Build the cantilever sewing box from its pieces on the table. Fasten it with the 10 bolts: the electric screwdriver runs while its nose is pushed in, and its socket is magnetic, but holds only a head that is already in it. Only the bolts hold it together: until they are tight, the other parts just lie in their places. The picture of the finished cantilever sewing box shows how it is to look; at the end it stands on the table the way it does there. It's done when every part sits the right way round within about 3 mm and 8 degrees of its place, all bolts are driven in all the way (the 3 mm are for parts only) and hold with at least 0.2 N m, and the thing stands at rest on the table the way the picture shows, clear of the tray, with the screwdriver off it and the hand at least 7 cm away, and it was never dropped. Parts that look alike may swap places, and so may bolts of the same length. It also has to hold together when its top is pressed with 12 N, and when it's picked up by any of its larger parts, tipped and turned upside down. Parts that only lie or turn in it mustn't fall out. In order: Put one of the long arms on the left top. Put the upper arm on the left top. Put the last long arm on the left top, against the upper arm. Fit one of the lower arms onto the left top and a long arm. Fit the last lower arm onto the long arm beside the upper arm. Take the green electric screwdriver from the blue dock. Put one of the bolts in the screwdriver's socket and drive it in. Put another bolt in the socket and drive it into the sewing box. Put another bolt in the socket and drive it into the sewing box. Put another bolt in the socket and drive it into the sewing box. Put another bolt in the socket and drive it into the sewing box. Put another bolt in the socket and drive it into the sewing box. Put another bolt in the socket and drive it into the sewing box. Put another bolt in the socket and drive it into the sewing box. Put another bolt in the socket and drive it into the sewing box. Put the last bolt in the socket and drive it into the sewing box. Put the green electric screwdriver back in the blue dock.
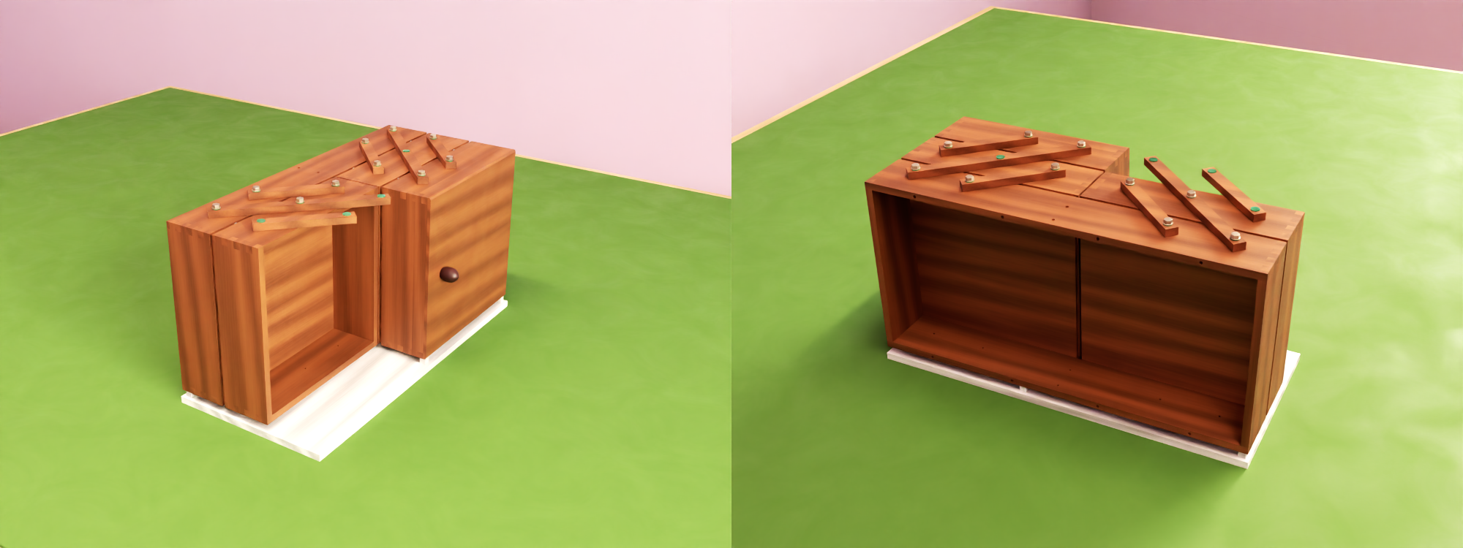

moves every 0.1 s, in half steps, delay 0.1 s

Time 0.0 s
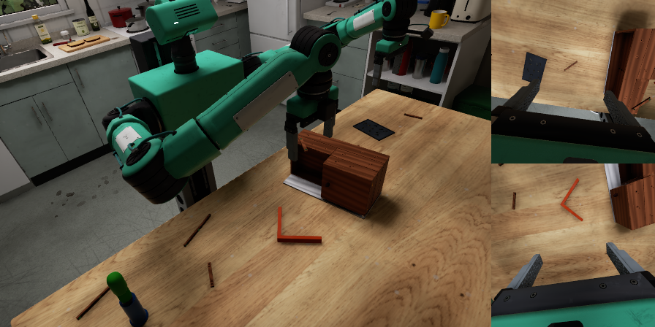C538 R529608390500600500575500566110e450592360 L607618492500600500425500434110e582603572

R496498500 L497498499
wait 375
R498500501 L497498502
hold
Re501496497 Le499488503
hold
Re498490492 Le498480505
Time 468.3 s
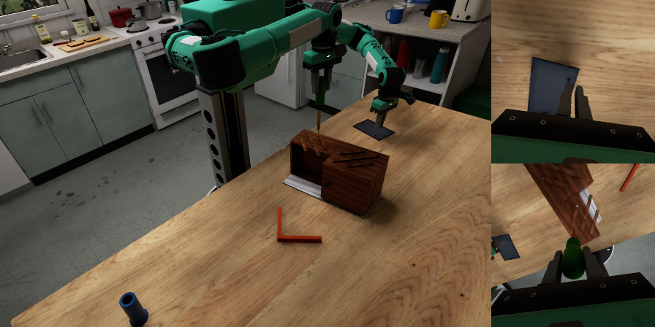C538 R550615474500600500413500451034e481563412 L623687525496600501418497443007e620622616

L499520507
L498510501499500498500
hold
hold
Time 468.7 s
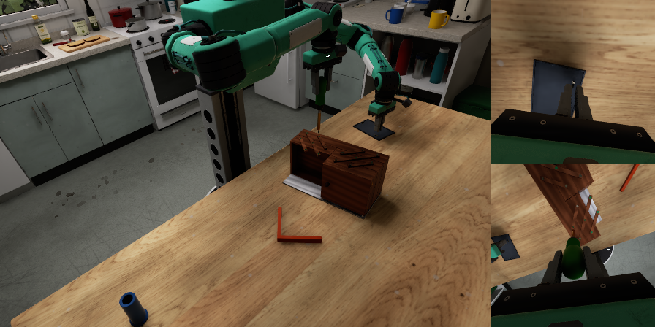C538 R550615474500600500413500451034e481563412 L624691527500600500416500445007e619622619

hold
hold
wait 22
R496502498 L495504503
R499508494 L493512508e501498502
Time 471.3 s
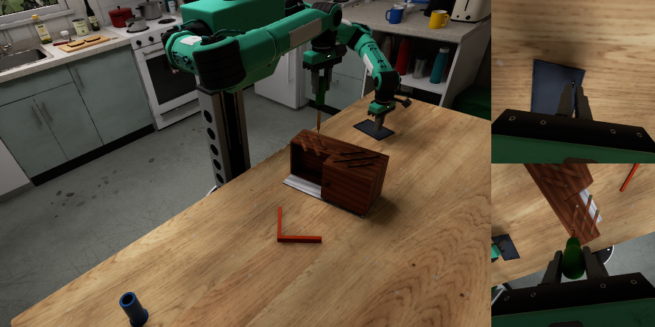C538 R550615474500600499413500451034e481563412 L623691527500600500416500445007e619622619

R500512496 L491522512500502500500
R501512497 L491528512
R499510498 L492528509
R498508501 L494520506500500500493
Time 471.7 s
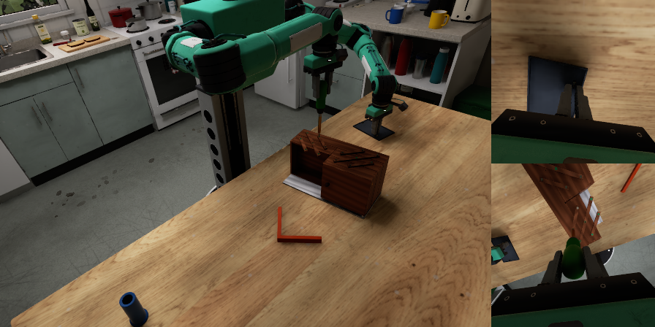C538 R551618473500600499413500451034e481565412 L622697529500600500416500446007e619622620

R497506502 L497510502
R497504502 L498506501
R497502499
hold
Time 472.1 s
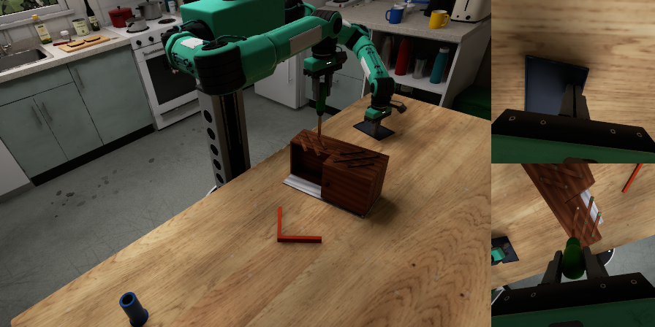C538 R551620473501600499413500451034e481566412 L622698530500600500416500446001e618622620

R499500498
hold
R498498501
hold
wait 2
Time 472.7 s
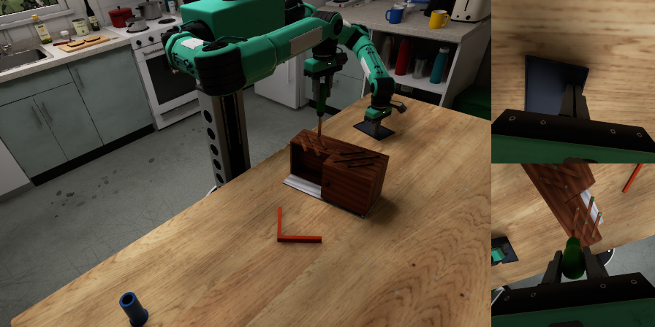C538 R551621473500600499413500451034e481566412 L622698529500600500416500446001e618623620

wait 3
L498504501500500500514
L498504501500500500506
hold
R497502499
R496506500 L495500498
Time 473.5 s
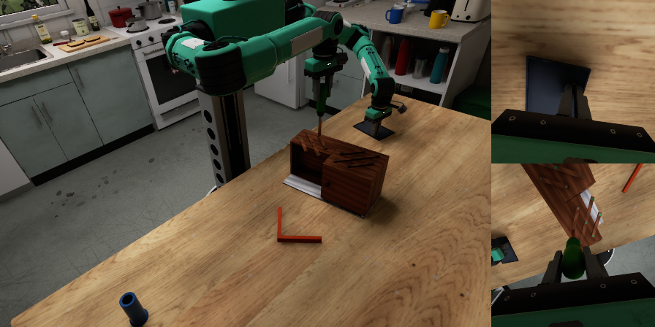C538 R551621473500600499413500451034e481566412 L622699530500600500416500446005e618623621

R497508499
R497510499 L496500498
hold
hold
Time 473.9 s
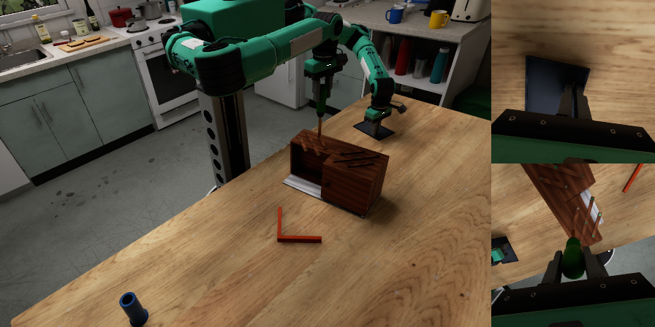C538 R551621473500600500413500451034e481567412 L622699530500600500416500446005e618623620

L496500498500500500495
hold
R497506499 L497500499
hold
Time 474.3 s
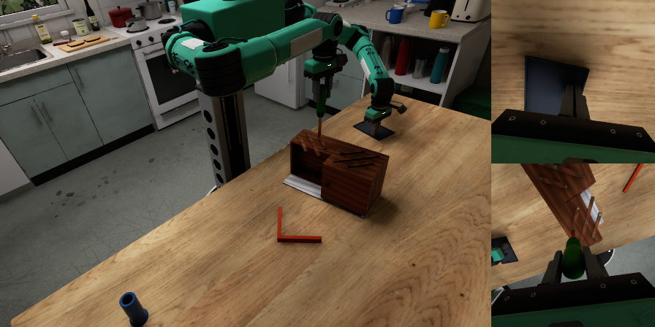C538 R551621473500600500413500451034e481567412 L622699529500600500416500446001e618623620

hold
hold
hold
R497506502
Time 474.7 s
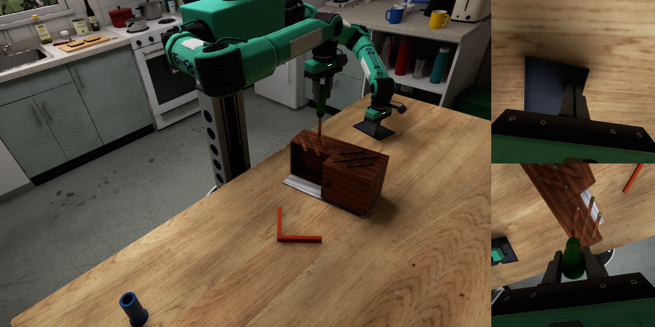C538 R551621473500600500413500451034e481567412 L622699529500600500416500446001e618623620

hold
R497506499
hold
R497506499
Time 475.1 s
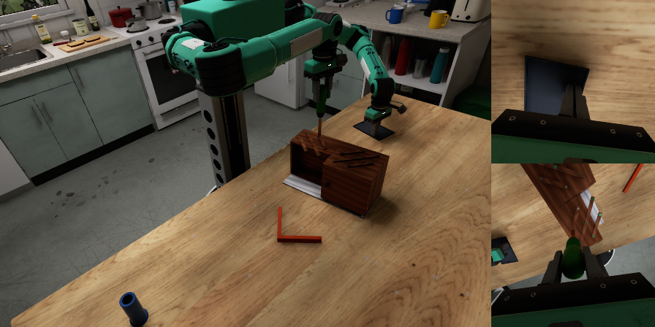C538 R551622473500600499413500451034e481567412 L622699529500600500416500446001e618623620

hold
R497508499
hold
R496506500
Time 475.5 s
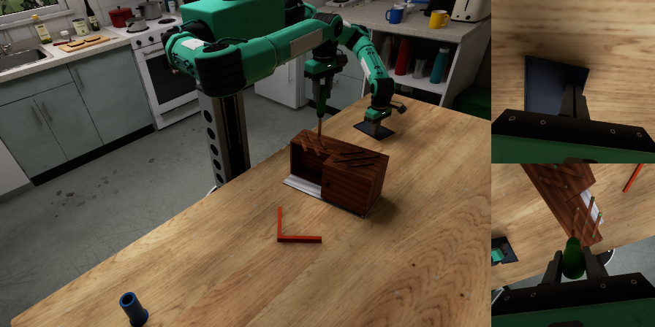C538 R551622473500600500413500451034e481567412 L622699529500600500416500446001e618623620

hold
R496506500
R497508502
hold
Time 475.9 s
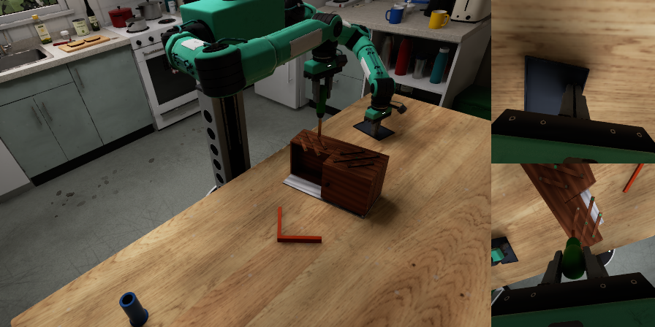C538 R551622473501600499413500451034e481567412 L622699529500600500416500446001e618623620

R496506500
hold
hold
hold
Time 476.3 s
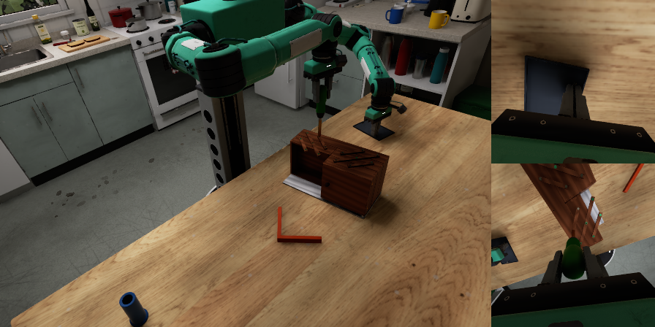C538 R551622473501600499413500451034e481567412 L622699529500600500416500446001e618623620

hold
hold
hold
R498506501
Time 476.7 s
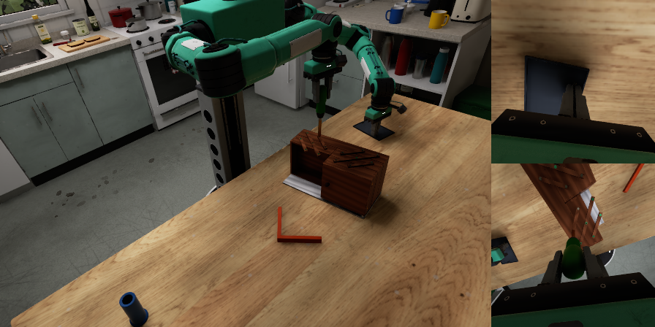C538 R551622473501600499413500451034e481567412 L622699529500600500416500446001e618623620

hold
R496508500
hold
hold
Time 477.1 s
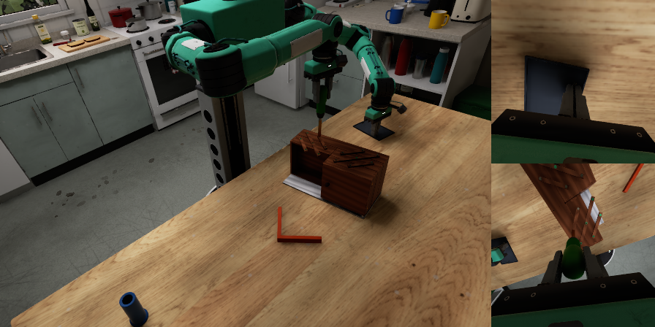C538 R551622473500600499413500451034e481567412 L622699529500600500416500446001e618623620

hold
hold
R497506499
hold
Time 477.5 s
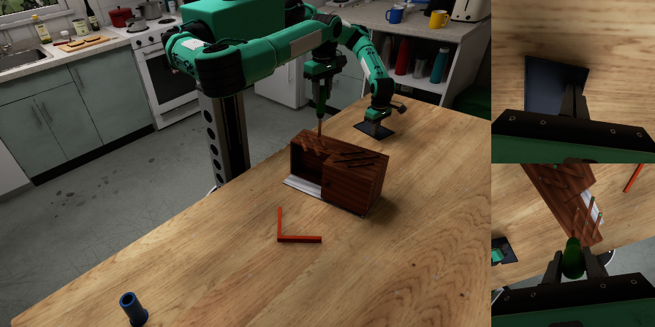C538 R551622473501600499413500451034e481567412 L622699529500600500416500446001e618623620

R496506498
hold
hold
R497506499
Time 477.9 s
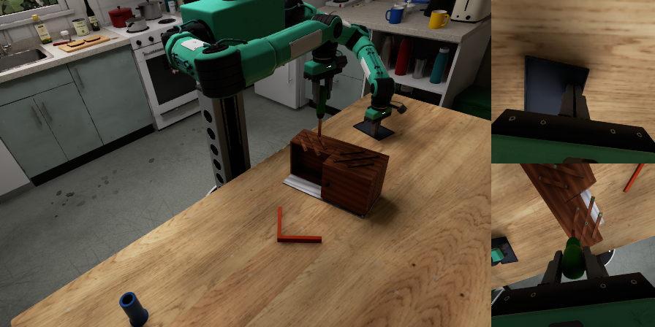C538 R551622473501600500413500451034e481567412 L622699529500600500416500446001e618623620

hold
R498508501
hold
hold
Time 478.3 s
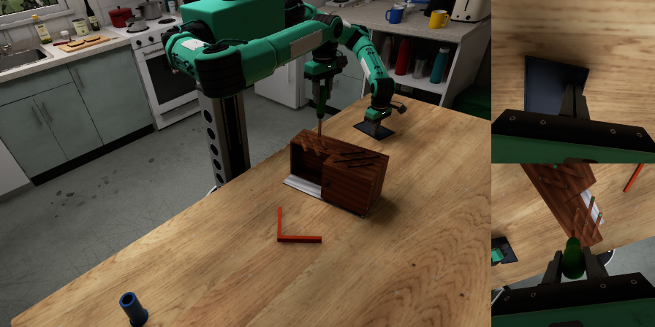C538 R551623473500600500413500451034e481567412 L622699529500600500416500446001e618623620

hold
hold
hold
hold
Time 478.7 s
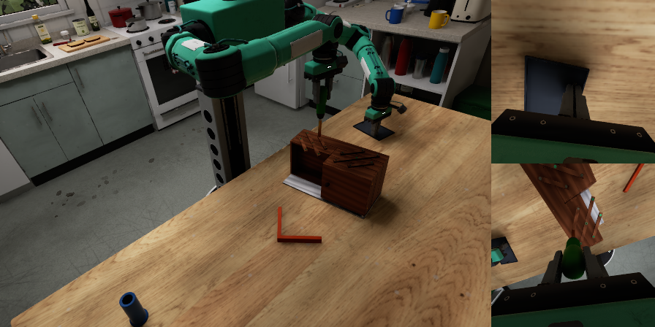C538 R551623473500600500413500451034e481567412 L622699529500600500416500446001e618623620

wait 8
R497496499 L498498501
R498454501 L497488499
R501418502e497452506 L497472495497502499500
R505416502 L493454483487506498500
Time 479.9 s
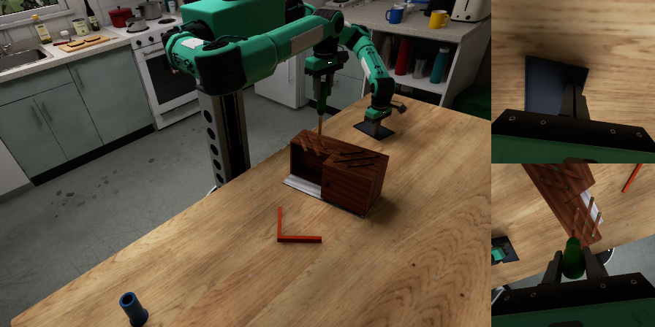C538 R552617473500600500413500451034e481566412 L622698529500600500416500446001e618623620

R516440500500496500500 L486448471478512498500
R536466495500488500500 L484454459474516499500
R560482489500482500500 L484464452469518499500
R577496486502480499500 L483470450467520498500
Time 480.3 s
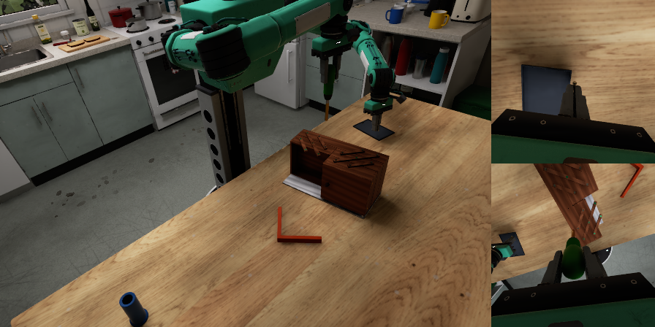C538 R558606472500600499416500446034e484558415 L619688522500599484411493455001e619619623

R586504486501478497500 L482470448465520499500
R588504485499476498500 L478470448465520499500
R587500487499474498500 L478468448467518498500
R583498488499476498500 L479470450467518498500
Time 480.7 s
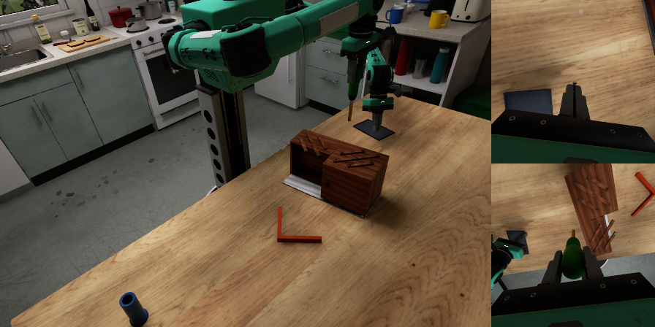C538 R577606469500600500426500432034e495560421 L616682511497592460405484472001e618618625

R574498488499478498500 L478470448467520498500
R561496491499482498500 L479468447465520499500
R549496493499486498500 L479466447466520501500
R532496496499492498500 L481466451468520500500
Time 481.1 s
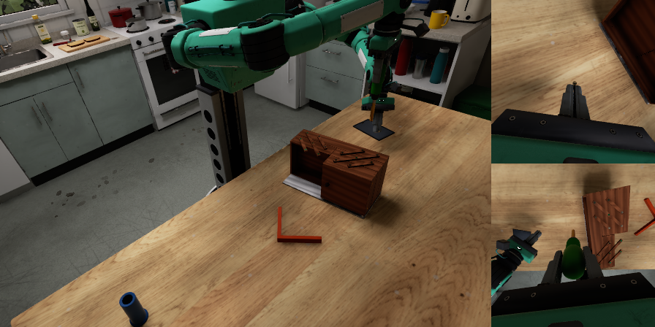C538 R592606467500600500437500422034e506561429 L612675500490579440403480490001e617620625

R518496499499496498500 L481466454467518498500
R507496501 L480466452467518498500
R500498500500498500500 L477466451467520498500
R496498500 L475466452467520498500
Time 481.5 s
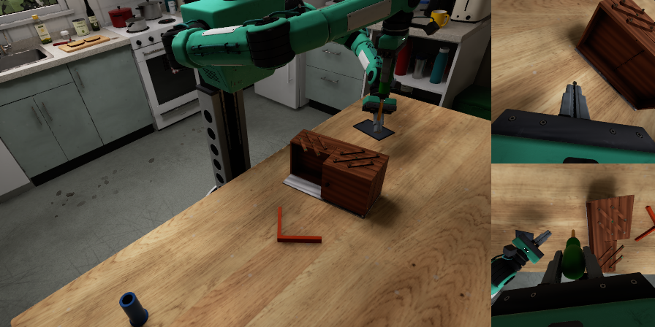C538 R597606467501600499440500420034e510561432 L608669489480563425402481509001e617623624

L476466454467518498500
L474464455465518499500
L476464458467520498500
L476464458467520498500
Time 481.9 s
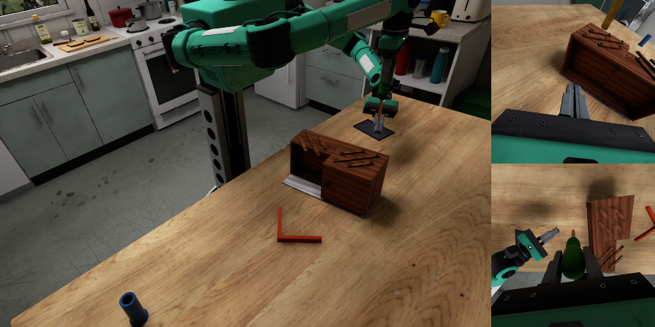C538 R597606467500600500440500420034e510561433 L603662479469543415405486527001e615629619

L475464456467520498500
L475466456467518498500
L477470460469516499500
L481476470477514499500
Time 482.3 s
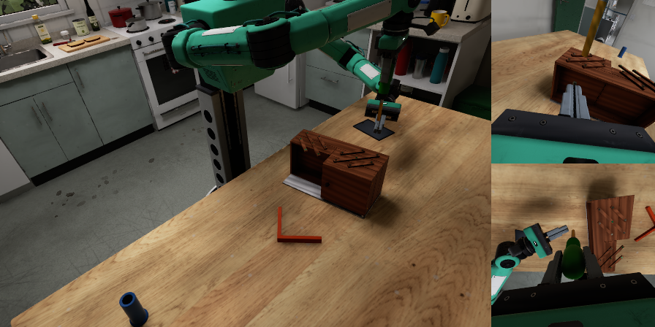C538 R597606467500600500440500420034e510561433 L599654470457522412410495543001e609642611

L487482482484508500500
L493490492
L496496498497502499500
hold
